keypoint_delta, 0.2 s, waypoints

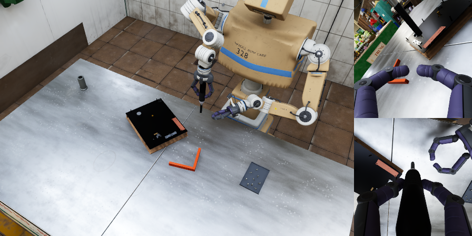R 119 1012 1041, 1 100 -1, 92 -1 -38, 22, tips 0 -20 145, 0 19 146. L 176 1155 1017, -94 23 -27, -8 61 79, 10, tips 0 14 130, 0 -13 131. Base. Camera 1270, 0 75 66, 100 0 0

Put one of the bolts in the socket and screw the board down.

R487505494512500493485501505t500528487i500460476 L512488482514535498501516505t500500500i500500500 B500500500
